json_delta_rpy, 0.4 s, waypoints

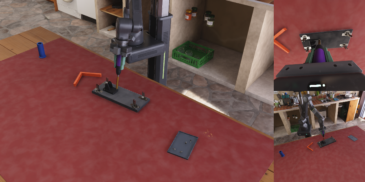R 353 374 160, 20 10 -97, -44 90 0, 30. Base. Camera 938 1596 971, -40 -70 -59, -87 50 0

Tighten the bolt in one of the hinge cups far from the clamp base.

{"arm": {"position": {"x": -2.9, "y": -0.6, "z": 13.3}, "grip": 0.00}}
